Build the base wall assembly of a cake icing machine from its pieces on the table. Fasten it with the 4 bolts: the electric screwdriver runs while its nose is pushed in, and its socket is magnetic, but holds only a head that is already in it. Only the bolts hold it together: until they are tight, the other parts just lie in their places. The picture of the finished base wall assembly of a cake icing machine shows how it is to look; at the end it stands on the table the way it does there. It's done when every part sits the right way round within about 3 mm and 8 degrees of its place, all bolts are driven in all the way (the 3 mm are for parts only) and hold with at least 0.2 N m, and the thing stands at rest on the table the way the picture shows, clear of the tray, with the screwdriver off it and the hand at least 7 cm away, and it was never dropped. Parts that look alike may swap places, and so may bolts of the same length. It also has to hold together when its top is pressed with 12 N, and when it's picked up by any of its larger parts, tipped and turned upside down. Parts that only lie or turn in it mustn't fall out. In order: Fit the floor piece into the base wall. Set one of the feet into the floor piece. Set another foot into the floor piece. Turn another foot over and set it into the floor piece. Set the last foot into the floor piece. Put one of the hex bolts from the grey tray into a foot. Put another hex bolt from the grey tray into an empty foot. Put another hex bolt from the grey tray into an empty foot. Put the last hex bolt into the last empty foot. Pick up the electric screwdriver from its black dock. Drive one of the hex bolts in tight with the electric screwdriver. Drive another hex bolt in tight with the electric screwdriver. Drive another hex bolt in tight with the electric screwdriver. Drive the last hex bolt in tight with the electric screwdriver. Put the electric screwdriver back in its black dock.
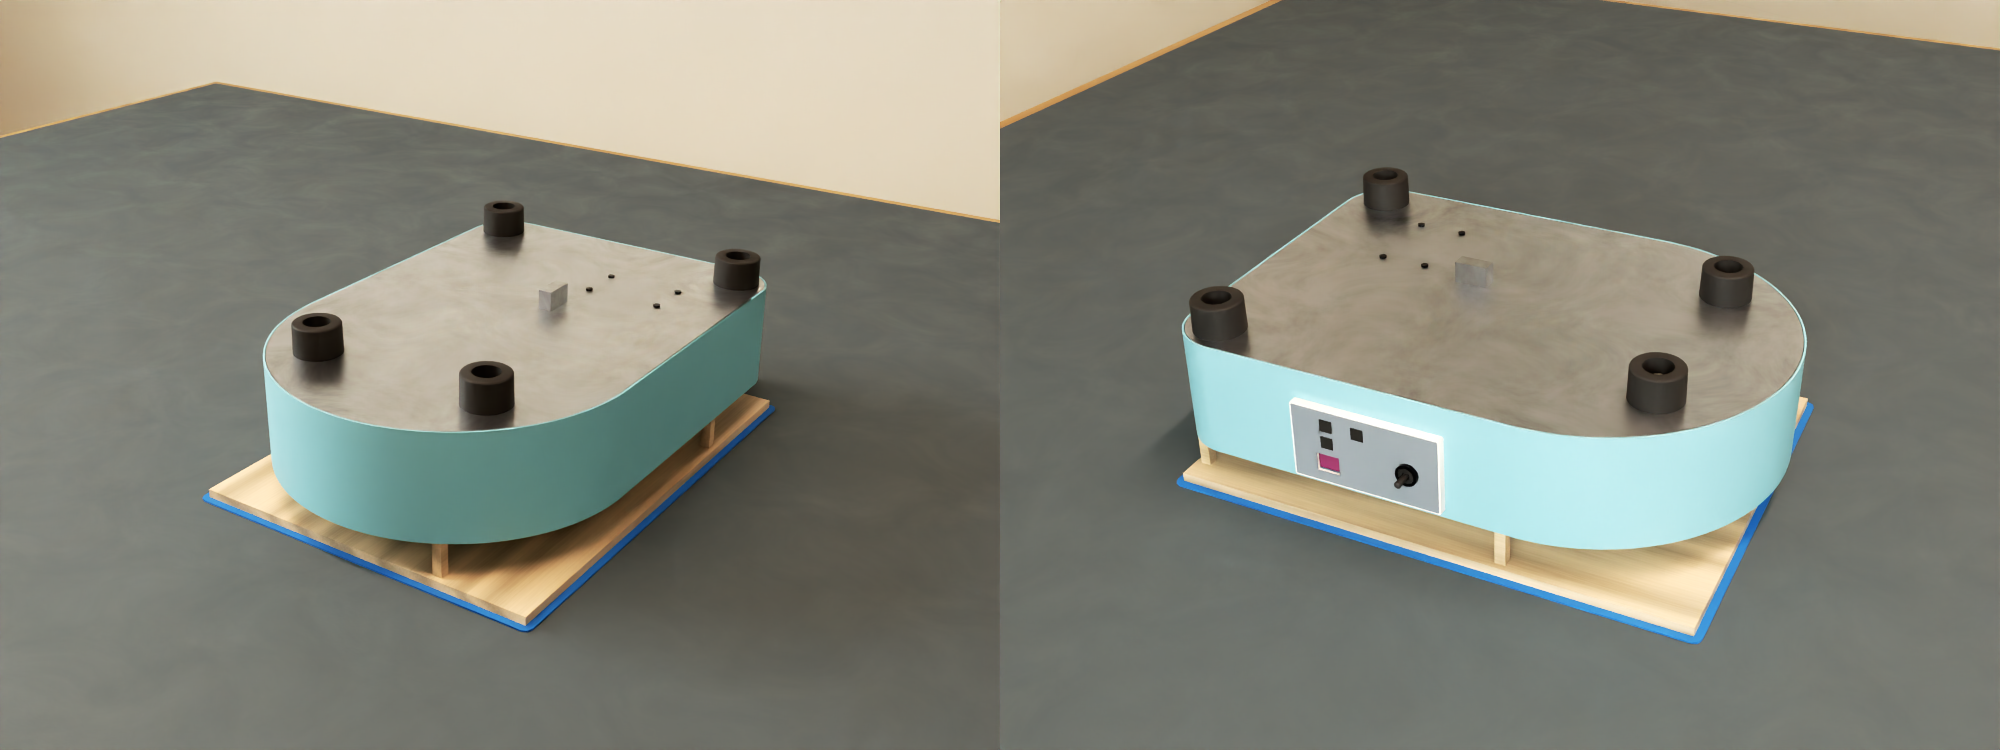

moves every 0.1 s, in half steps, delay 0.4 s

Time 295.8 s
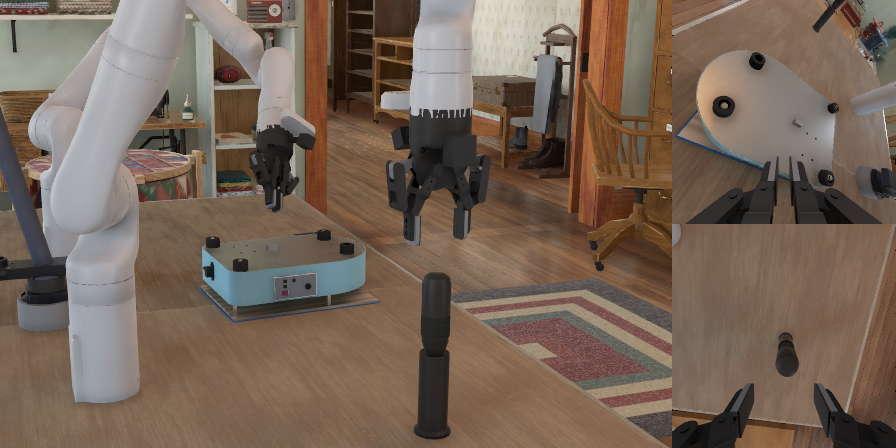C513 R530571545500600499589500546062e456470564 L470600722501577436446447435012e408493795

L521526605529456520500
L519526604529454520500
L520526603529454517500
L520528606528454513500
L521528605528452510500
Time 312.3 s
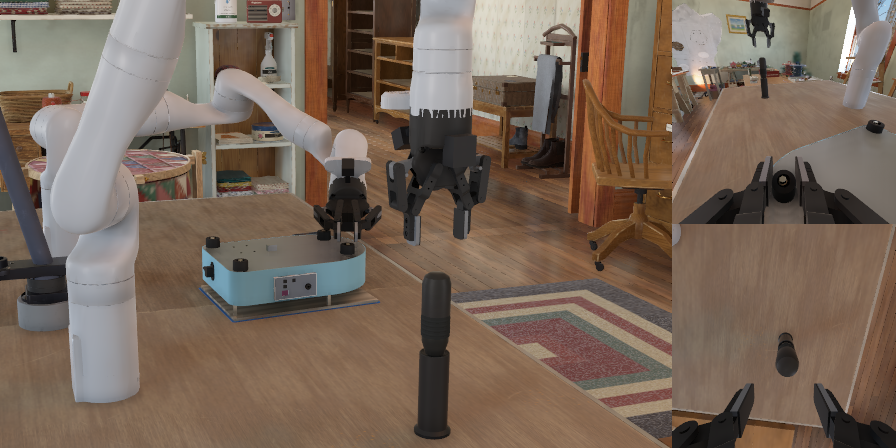C513 R530571545500600499589500546062e456470564 L504607689498531405400500502024e442557803

hold
hold
hold
hold
hold
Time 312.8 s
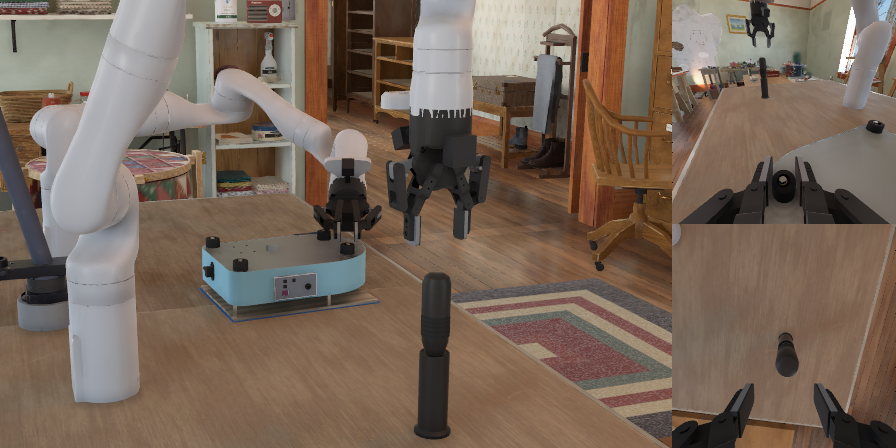C513 R530571545500600499589500546062e456470564 L504607689498531405400500502024e442557803

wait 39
R500502500 L500496500
R500512503 L501484501
R501526507 L497470506
R502542509 L488468522510500502500
R501552507 L474474543518498505500
R500556503 L463482563524496505500
R500554503 L455492573528496507500e446410521
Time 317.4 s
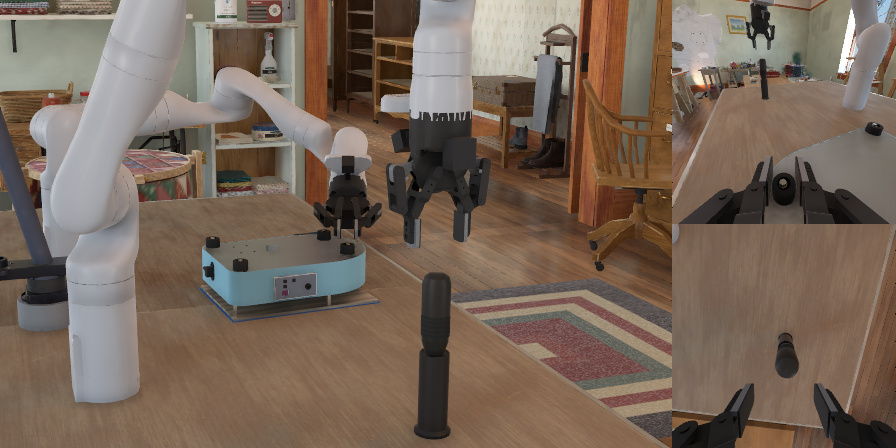C513 R530574545500600499589500546062e457470564 L504604689498531405400500502024e441555804

R499546501 L452490575531498507500
R499536501 L451490577531498507500
R500526500 L449492578531496507500
R500522500 L451492580531496507500
R501512499 L452490575531496507500
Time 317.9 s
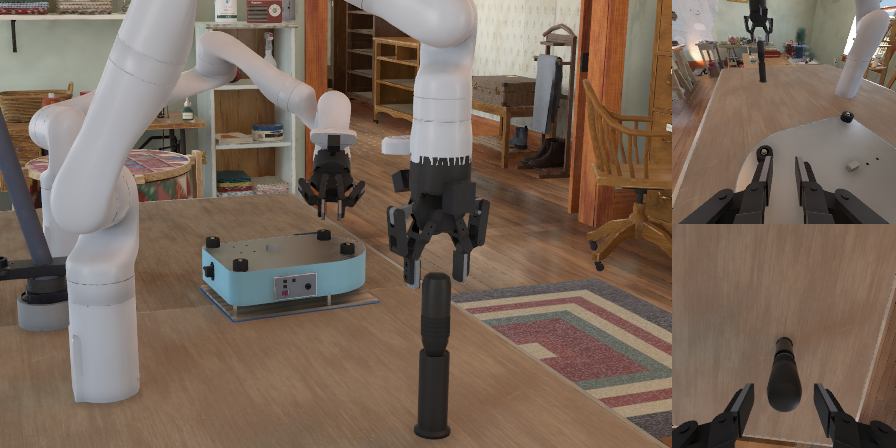C513 R530588546500600499589501546062e462473562 L494599705499551414400495499024e429532808

R500502500500500500460 L453490577531494507500
R500500500500500500460 L452492575531494504500
R500500500500500500460 L452492578531496504500
L451492580532494506500
R500500500500500500460 L451490580531494504500
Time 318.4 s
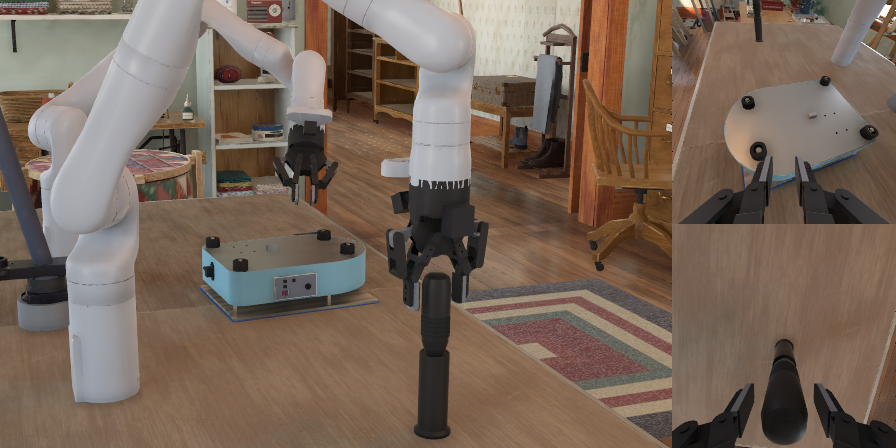C513 R530593546500600499589500546062e464474562 L481597727499573432401490491024e413507805

R500500500500500500490 L449490578531494504500
R500500500500500500490 L449492581531492504500
R500500500500500500490 L452490578531492504500
L452490578531492504500
L451490577530494503500
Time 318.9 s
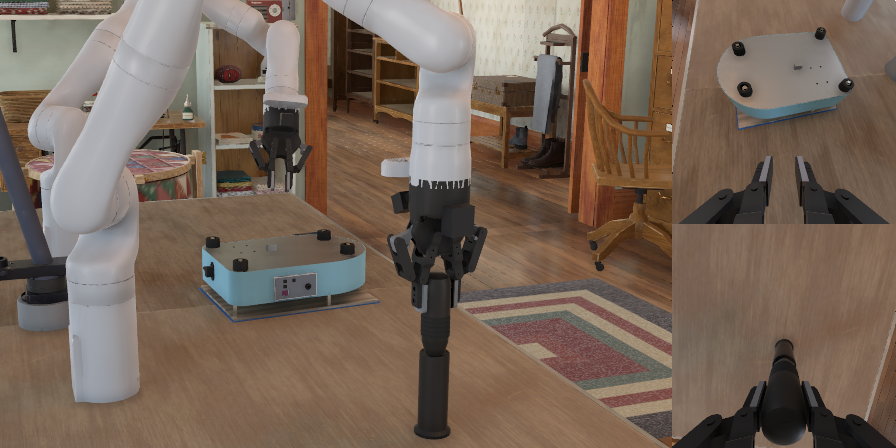C513 R530593546500600499589500546037e464474562 L468595748499589455402490482024e398489796

L452490578531492502500
L452490578531492502500
L455488573528492501500
L463492560523494501500
L474494543518496500500
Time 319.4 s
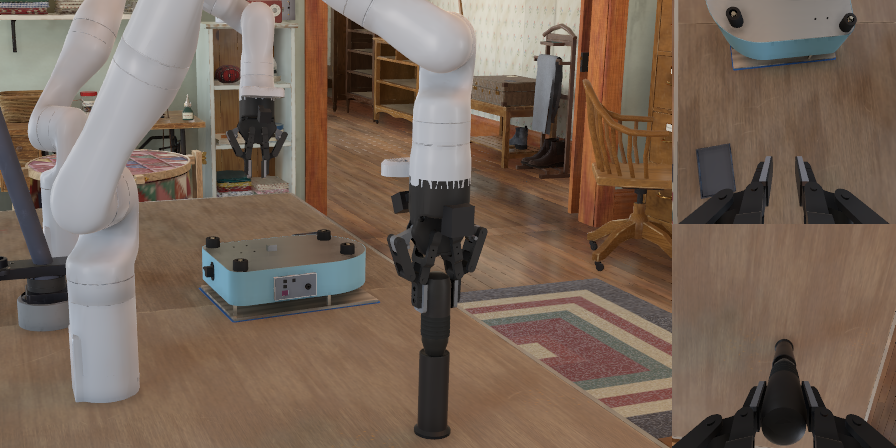C513 R530593546500600499589500546037e464474562 L454592769500598482404494472024e385476783

L485496522
hold
L503500500501500501500
hold
hold
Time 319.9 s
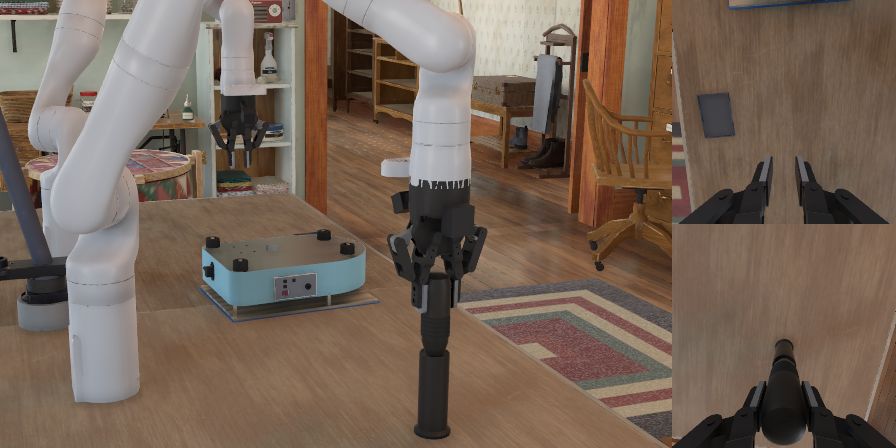C513 R530593546500600499589500546037e464474562 L446590783500600500406500467024e378470774

hold
L499500499
hold
hold
hold
hold
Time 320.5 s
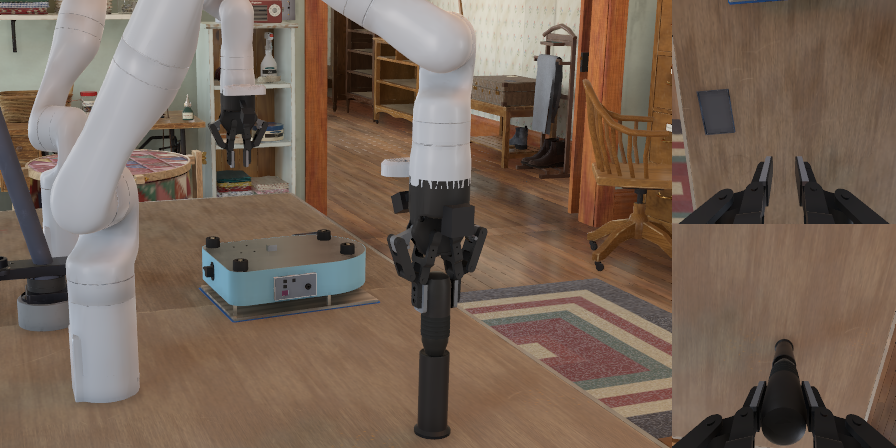C513 R530593546500600499589500546037e464474562 L446590783499600501406500467024e379470774

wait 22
R500492500
R500476500
R500454500
R503434500
R501424499
R501420499
R500424500
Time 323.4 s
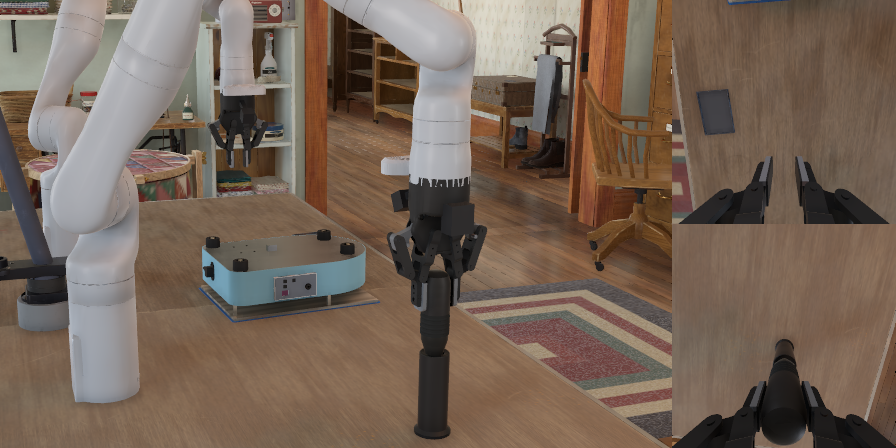C513 R530590546500600499589500546037e462473562 L446590783499600501406500467024e379470774

R501424499
R499432511
R492448536
R487468566
R480486585
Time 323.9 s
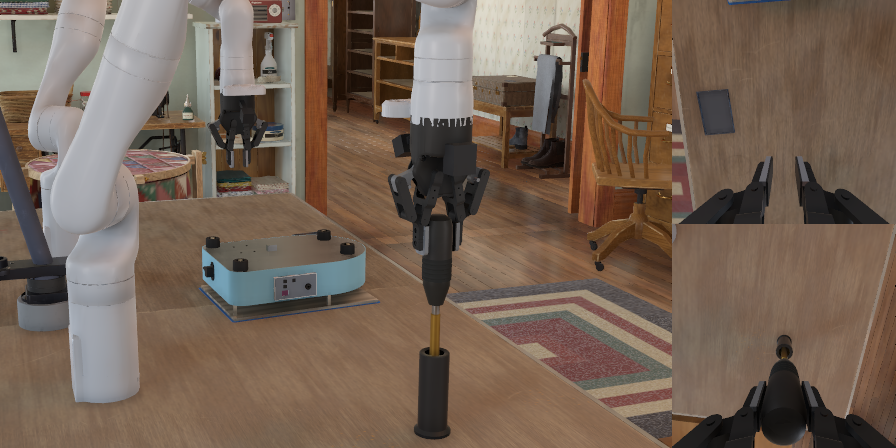C513 R530570546500600499589500546037e456470564 L446590783499600501406500467024e379470774

R477498596
R476500599
R475498598
R472498598
R468498599
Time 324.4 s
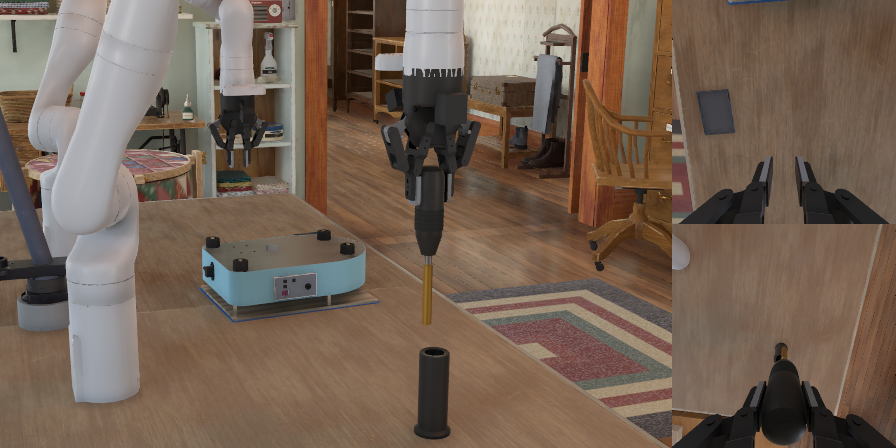C513 R527561561500600499589500546037e449467570 L446590783499600501406500467024e379470774

R464498594
R456498591
R450500588
R446498586
R443498581
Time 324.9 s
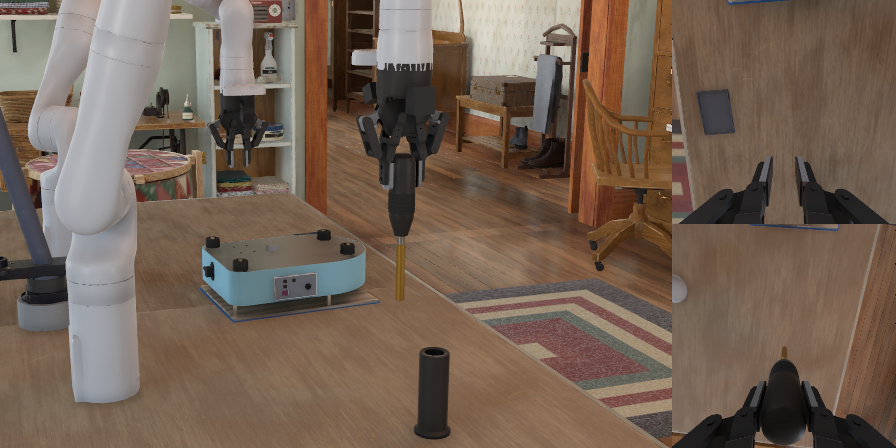C513 R520561588500600499589500546037e443464577 L446590783499600501406500467024e379470774

R444498575
R444500569
R443498568
R440498565
R439498563
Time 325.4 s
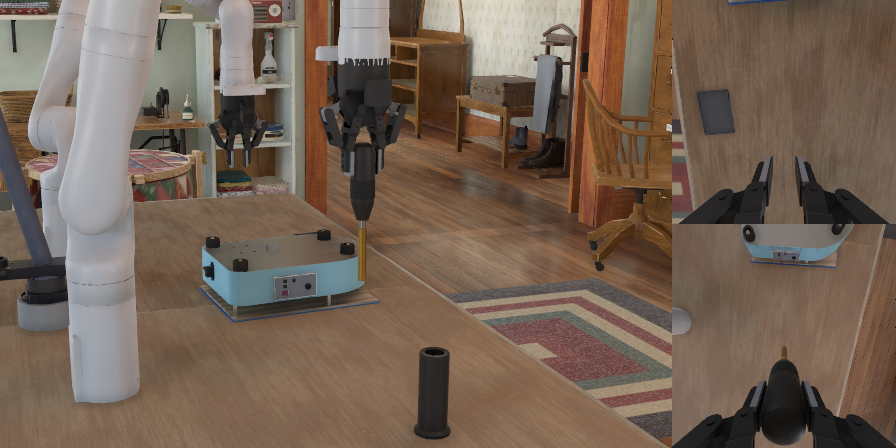C513 R507561609500600499589500546037e436463580 L446590783499600501406500467024e379470774

R437500562
R437498562
R435496559
R435496559
R435498559
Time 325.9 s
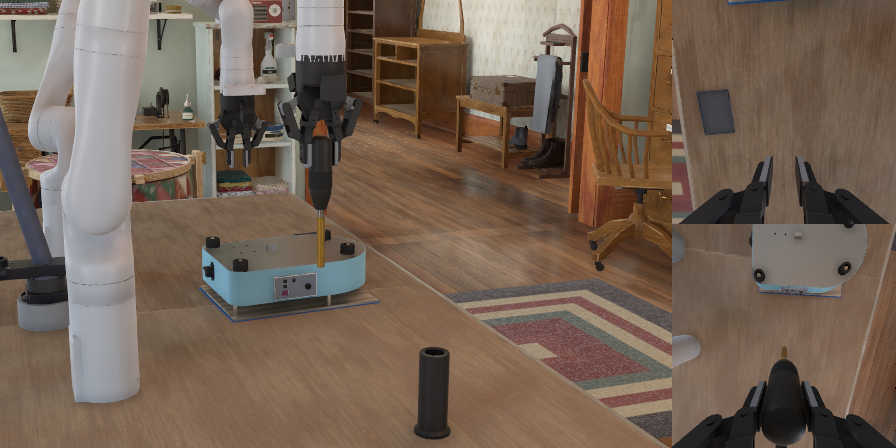C513 R489562629500600499589500546037e430462582 L446590783499600501406500467024e379470774

R435500559
R436500555
R444498548
R459498535
R475498523
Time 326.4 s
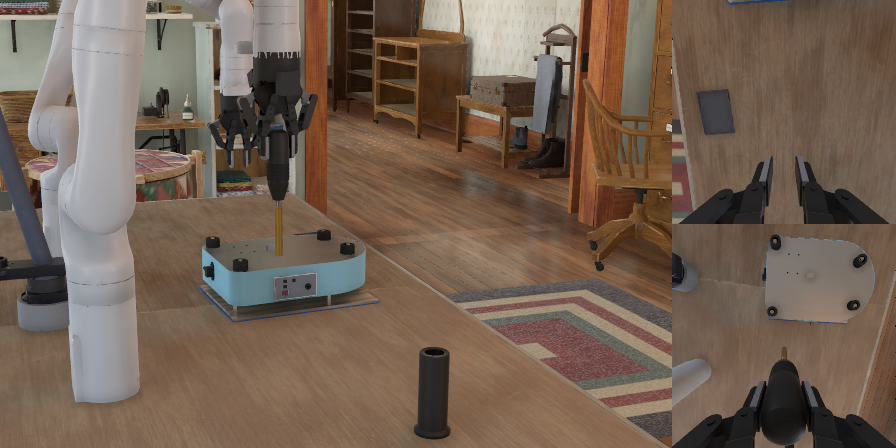C513 R472561645500600499589500546037e428462583 L446590783499600501406500467024e379470774

R488498511
R497498503
hold
hold
hold
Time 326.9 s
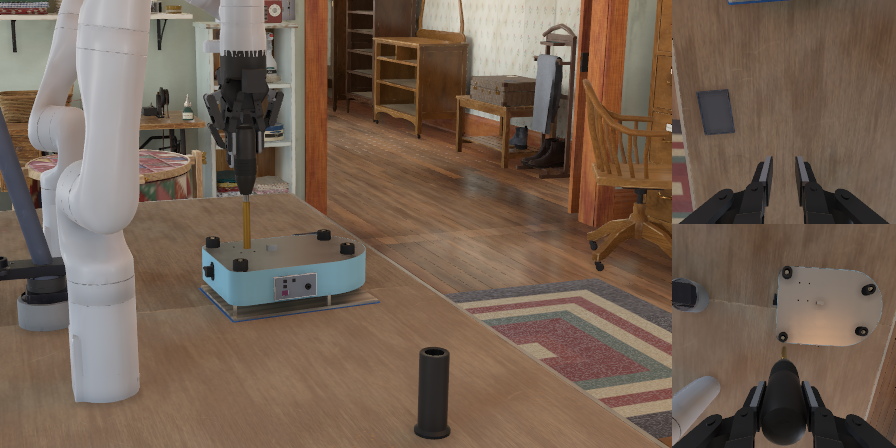C513 R460562655500600499589500546037e430462586 L446590783499600501406500467024e379470774

hold
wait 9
R495504507
R489512515
R486518518
R491516514
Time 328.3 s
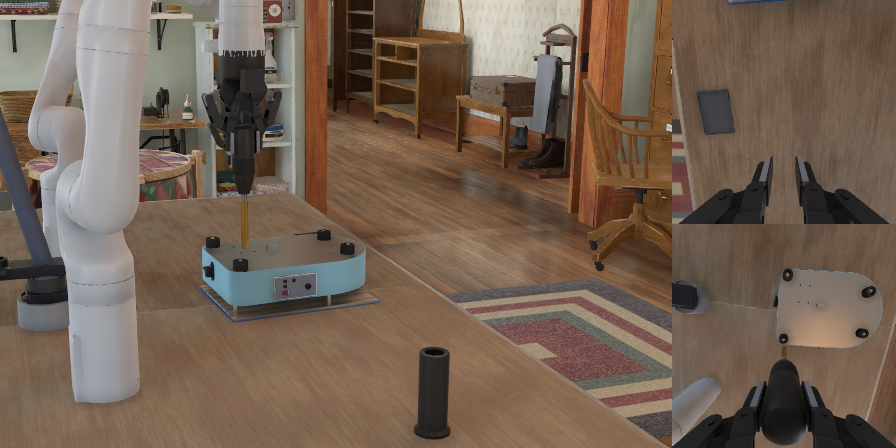C513 R460562655500600500589500546037e429462586 L446590783499600501406500467024e379470774

R495514510
R498512504
R500508500
hold
hold
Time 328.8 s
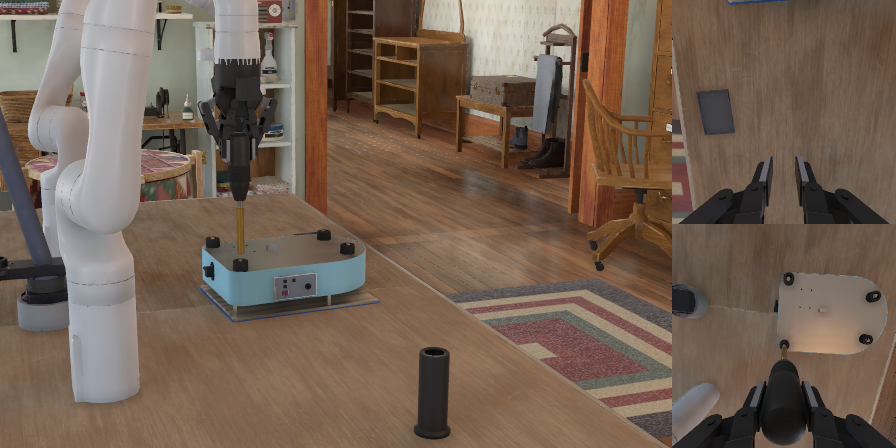C513 R458566659500600499589501546037e432463588 L446590783499600501406500467024e379470774

hold
hold
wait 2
R500500500
R501502501
R500502500
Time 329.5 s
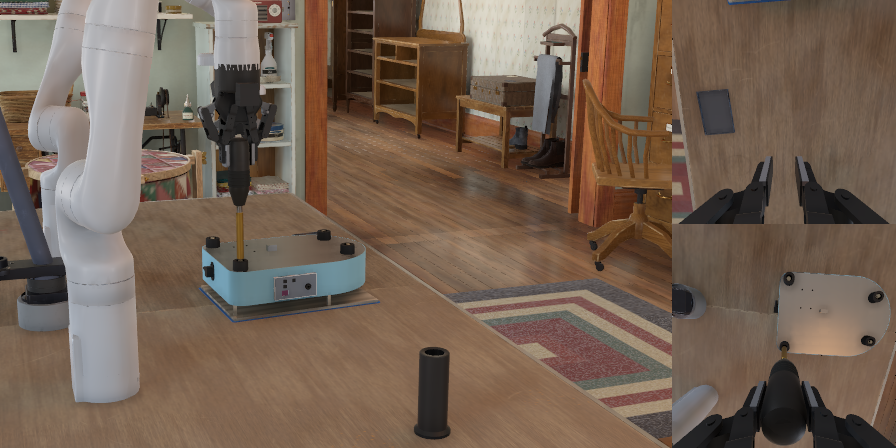C513 R458567659500600500589500546037e432463589 L446590783499600501406500467024e379470774

R500502500
R500502500
R500502500
R499500501
R500500503
R501500504
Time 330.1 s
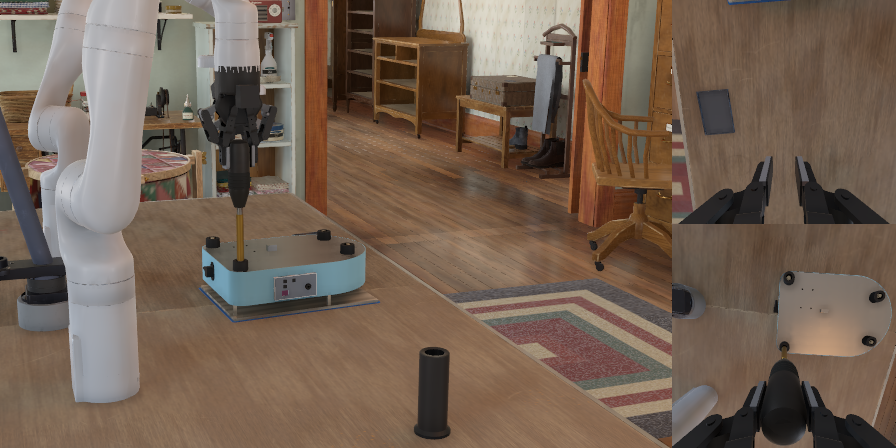C513 R458568659500600500589500546037e433463589 L446590783499600501406500467024e379470774

R501500504
R500496503
hold
hold
hold
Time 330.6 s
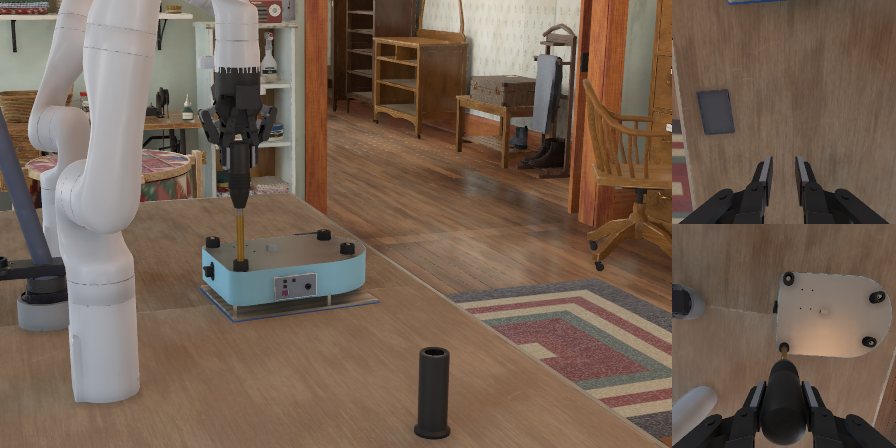C513 R458569659500600499589501546037e433463589 L446590783499600501406500467024e379470774

R499498499
hold
R500500497
hold
R500498500
hold
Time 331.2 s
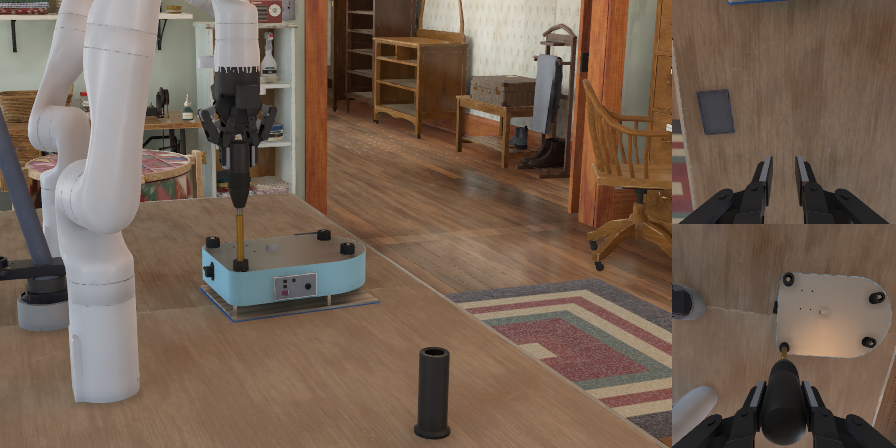C513 R458568659500600500589500546037e433463589 L446590783499600501406500467024e379470774

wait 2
R500500500
R500506500
R500512500
R500514500
R500516500
